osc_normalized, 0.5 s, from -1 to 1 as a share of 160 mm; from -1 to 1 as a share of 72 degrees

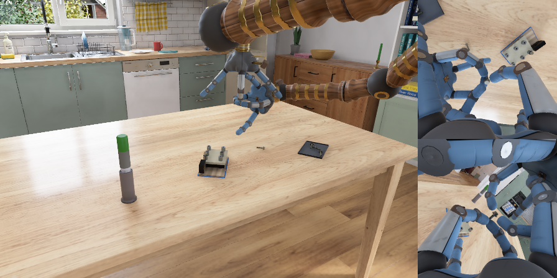R 743 -162 204, 0 100 0, 100 0 0, 0, tips 0 -9 162, 115 0 177, 0 9 162, -115 0 177. L 744 -163 225, 0 0 -100, -64 77 0, 21, tips 0 20 162, 146 0 157, 0 -21 163, -144 0 160. Base. Camera 19 726 524, 66 -65 -38, -70 -71 0

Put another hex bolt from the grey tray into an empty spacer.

[0.000, 0.000, 0.000, 0.000, 0.000, 0.000, 1.00, 0.000, 0.000, 0.000, 0.000, 0.000, 0.000, 0.000, 0.000, 0.000, 0.000, 0.000, 0.000, 0.000, 0.000, 0.000, 0.000, 0.000, 0.000, 0.92, 0.000, -0.048, 0.005, 0.000, 0.000, 0.000, 0.000, 0.047, 0.003, 0.000, 0.000, 0.000, 0.000, 0.000, 0.000]
